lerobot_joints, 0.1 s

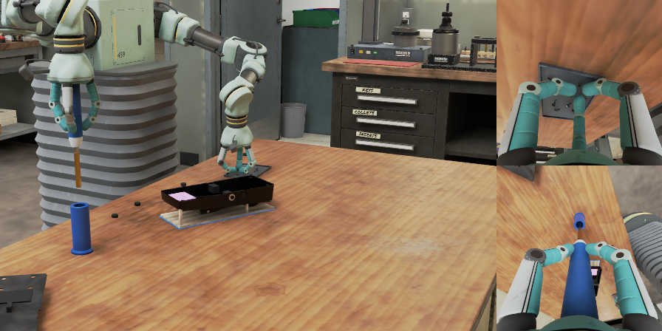R joints 116 68 -116 52 -120 116 4, 450 -661 278, 0 0 -100, -50 87 0, 23, tips 0 -18 146, 16 10 146, -18 12 146. L joints 73 10 -100 84 108 -103 161, 462 29 14, -6 16 -98, -64 -77 -9, 11, tips 0 14 133, 12 -7 132, -12 -7 133. Torso joints 370. Base. Camera 1430 -1774 576, -44 86 -26, 89 46 0
{"right_j1.pos": 116.2, "right_j2.pos": 68.0, "right_j3.pos": -116.3, "right_j4.pos": 52.0, "right_j5.pos": -119.9, "right_j6.pos": 115.5, "right_j7.pos": 3.7, "right_grip.pos": 16, "right_thumb_x.pos": 0.0, "right_thumb_y.pos": -17.5, "right_thumb_z.pos": 145.6, "right_index_x.pos": 16.0, "right_index_y.pos": 10.2, "right_index_z.pos": 146.3, "right_middle_x.pos": -18.3, "right_middle_y.pos": 11.7, "right_middle_z.pos": 145.8, "left_j1.pos": 73.5, "left_j2.pos": 9.7, "left_j3.pos": -100.3, "left_j4.pos": 84.4, "left_j5.pos": 108.1, "left_j6.pos": -103.0, "left_j7.pos": 160.7, "left_grip.pos": 8, "left_thumb_x.pos": 0.0, "left_thumb_y.pos": 13.8, "left_thumb_z.pos": 132.9, "left_index_x.pos": 11.9, "left_index_y.pos": -6.8, "left_index_z.pos": 132.5, "left_middle_x.pos": -11.8, "left_middle_y.pos": -6.9, "left_middle_z.pos": 132.6, "t1.pos": 370.1, "forward.pos": 0.0, "left.pos": 0.0, "turn_left.pos": 0.0}

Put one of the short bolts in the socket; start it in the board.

{"right_j1.pos": 116.3, "right_j2.pos": 68.0, "right_j3.pos": -116.4, "right_j4.pos": 52.0, "right_j5.pos": -120.1, "right_j6.pos": 115.7, "right_j7.pos": 3.7, "right_grip.pos": 5, "right_thumb_x.pos": 0.0, "right_thumb_y.pos": 1.6, "right_thumb_z.pos": 135.5, "right_index_x.pos": -19.0, "right_index_y.pos": -3.9, "right_index_z.pos": 121.3, "right_middle_x.pos": 17.6, "right_middle_y.pos": -3.3, "right_middle_z.pos": 118.9, "left_j1.pos": 72.9, "left_j2.pos": 9.2, "left_j3.pos": -100.5, "left_j4.pos": 83.1, "left_j5.pos": 107.9, "left_j6.pos": -102.6, "left_j7.pos": 161.3, "left_grip.pos": 8, "left_thumb_x.pos": 0.0, "left_thumb_y.pos": 13.6, "left_thumb_z.pos": 132.5, "left_index_x.pos": 12.1, "left_index_y.pos": -7.2, "left_index_z.pos": 132.2, "left_middle_x.pos": -11.8, "left_middle_y.pos": -7.1, "left_middle_z.pos": 132.6, "t1.pos": 370.1, "forward.pos": 0.0, "left.pos": 0.0, "turn_left.pos": 0.0}
